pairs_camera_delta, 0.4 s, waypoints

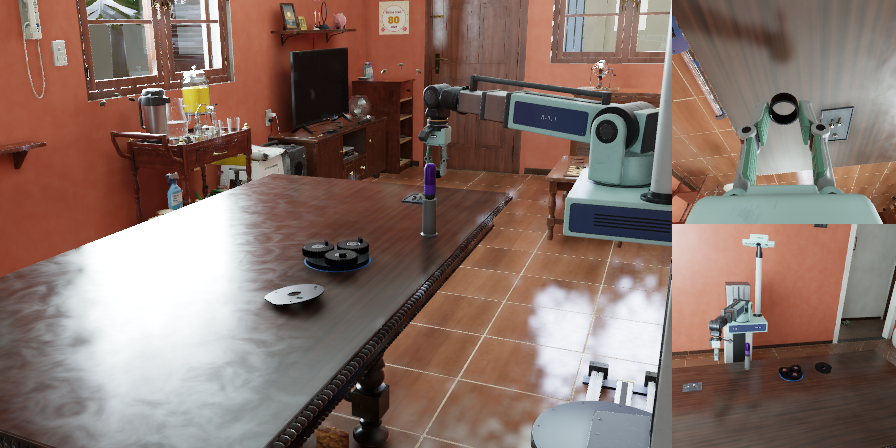R 314 -171 2112, 2 95 30, -84 -15 51, 33. Base. Camera 578, -2 -96 -28

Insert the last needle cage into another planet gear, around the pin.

position x=-108 y=+43 z=-147 rotation rx=+0.9 ry=+7.1 rz=+2.7 grip=-10
